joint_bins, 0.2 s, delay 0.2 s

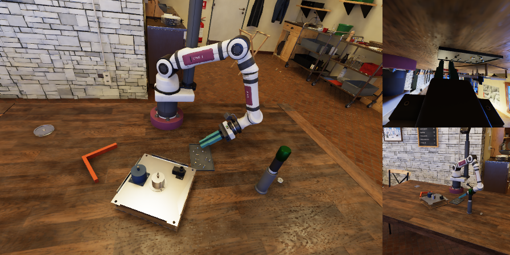R joints -58 59 99 -54 88 -38, 220 142 792, 1 -82 -57, 100 2 0, 12. Camera 755 -66 1329, -75 20 -62, 17 98 11

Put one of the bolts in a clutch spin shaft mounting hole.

129 131 128 128 124 131 38
